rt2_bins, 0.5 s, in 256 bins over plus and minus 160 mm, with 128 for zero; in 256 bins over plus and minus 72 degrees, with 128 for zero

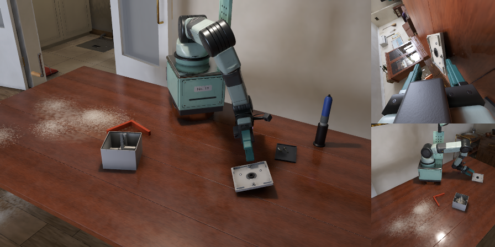R -73 486 77, 22 91 -35, -32 -27 -91, 63. Camera 419 1519 820, -21 -85 -49, -97 24 1

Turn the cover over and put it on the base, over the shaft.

0 133 153 111 134 127 128 83
